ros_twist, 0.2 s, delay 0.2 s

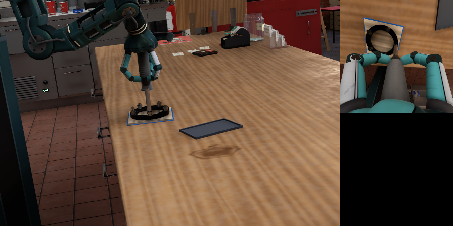R 375 151 886, 1 0 -100, 7 -100 0, 25, tips 0 -23 135, 17 10 136, -17 10 136. Base. Camera 995 -1219 1194, -36 89 -27, 93 35 -11

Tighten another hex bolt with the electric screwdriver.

twist: {linear: {x: 0.000, y: 0.000, z: -0.005}, angular: {x: 0.00, y: 0.00, z: 0.00}}
gripper: {position: 0.010}
thumb: {thumb_x: 0.000, thumb_y: 0.000, thumb_z: 0.000}
index: {index_x: 0.000, index_y: 0.000, index_z: 0.000}
middle: {middle_x: 0.000, middle_y: 0.000, middle_z: 0.000}
cmd_vel: {linear: {x: 0.000, y: 0.000}, angular: {z: 0.00}}
